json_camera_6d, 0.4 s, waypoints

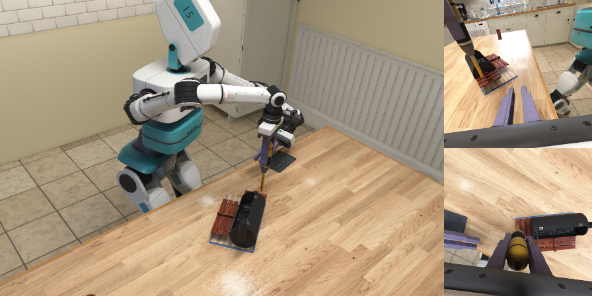R 165 40 1536, -6 83 55, -47 46 -75, 36. L 157 46 1746, -66 69 -28, -69 -43 58, 17. Base. Camera 1094, 6 -83 -55
{"right": {"position": [0.165, 0.040, 1.536], "rotation": [0.879, 0.304, -0.367, -0.473, 0.460, -0.751], "gripper": 0.036}, "left": {"position": [0.157, 0.046, 1.746], "rotation": [-0.280, -0.581, -0.764, -0.694, -0.428, 0.579], "gripper": 0.017}, "base": [0.000, 0.000, 0.000]}

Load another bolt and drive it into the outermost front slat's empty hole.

{"right": {"position": [0.165, 0.045, 1.539], "rotation": [0.883, 0.297, -0.362, -0.465, 0.460, -0.756], "gripper": 0.026}, "left": {"position": [0.170, 0.047, 1.765], "rotation": [-0.505, -0.465, -0.727, -0.539, -0.488, 0.686], "gripper": 0.018}, "base": [0.000, 0.000, 0.000]}
